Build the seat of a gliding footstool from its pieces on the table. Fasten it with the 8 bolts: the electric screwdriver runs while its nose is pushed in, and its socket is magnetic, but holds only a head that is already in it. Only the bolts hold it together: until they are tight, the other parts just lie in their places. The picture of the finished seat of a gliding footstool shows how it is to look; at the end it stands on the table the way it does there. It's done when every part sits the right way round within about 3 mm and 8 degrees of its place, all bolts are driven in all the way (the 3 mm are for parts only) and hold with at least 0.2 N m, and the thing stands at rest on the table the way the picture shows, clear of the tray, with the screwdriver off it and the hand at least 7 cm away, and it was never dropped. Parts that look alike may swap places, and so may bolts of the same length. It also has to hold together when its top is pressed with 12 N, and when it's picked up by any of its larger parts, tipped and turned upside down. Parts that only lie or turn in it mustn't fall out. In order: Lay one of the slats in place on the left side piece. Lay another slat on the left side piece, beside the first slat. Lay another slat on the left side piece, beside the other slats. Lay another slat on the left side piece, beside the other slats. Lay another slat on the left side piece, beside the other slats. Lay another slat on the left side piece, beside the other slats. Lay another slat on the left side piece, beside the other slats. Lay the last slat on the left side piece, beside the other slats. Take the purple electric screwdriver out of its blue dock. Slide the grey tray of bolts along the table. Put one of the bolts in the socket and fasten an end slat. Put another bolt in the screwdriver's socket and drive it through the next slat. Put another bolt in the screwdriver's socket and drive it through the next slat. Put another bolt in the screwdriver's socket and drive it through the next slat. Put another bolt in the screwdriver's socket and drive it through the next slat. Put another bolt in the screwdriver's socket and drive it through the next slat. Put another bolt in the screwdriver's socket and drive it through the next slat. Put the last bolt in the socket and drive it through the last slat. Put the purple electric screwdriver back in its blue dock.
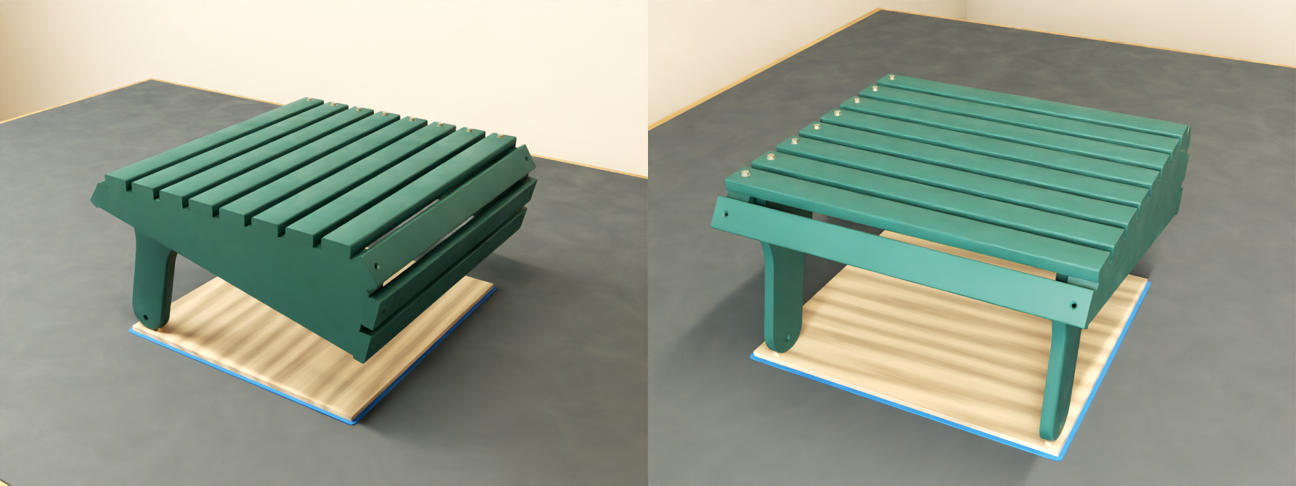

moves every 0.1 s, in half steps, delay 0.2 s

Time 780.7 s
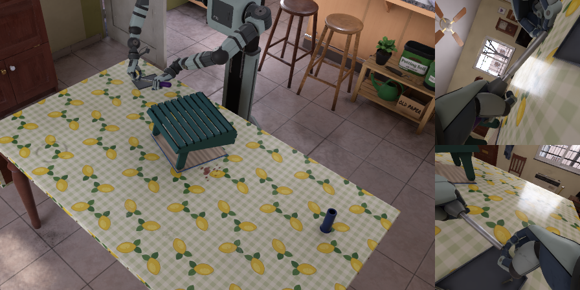C543 R422849749546587483445513418000t515534590i516545591m506538553r492536547e431747814 L447849723478581446566553553000t530447587i517470559m504471558r493473554e529787724

R502496499511496492500 Lr499492489
R502498495517494489500
R502498495504500498500
R504500498490504507500 Lm501491491
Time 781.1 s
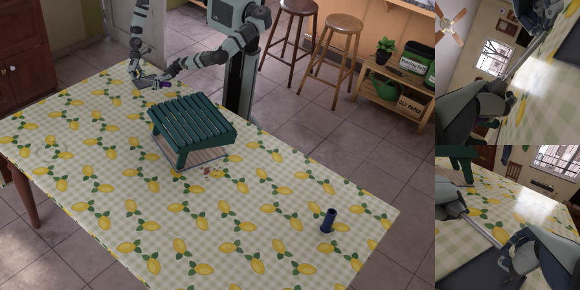C543 R422849750543588478443507418000t515534590i516545591m506538553r492536547e430747815 L447849723478581446566553553000t530447587i517470559m504471558r493473554e529787724

R504500503483506511500
R505500504494502506500
R504500503513496491500
R504496500517494489500
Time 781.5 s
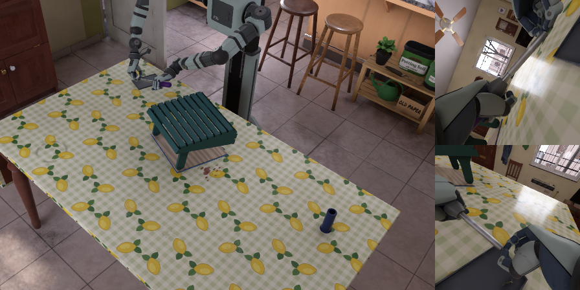C543 R422849749543588477442506418000t515534590i516545591m506538553r492536547e430748816 L447849723478581446566553553000t530447587i517470559m505471558r492473554e529787724

R504494500504498498500
R504494503490504507500
R504494503485506510500 Lm499491492
R503496501494502506500
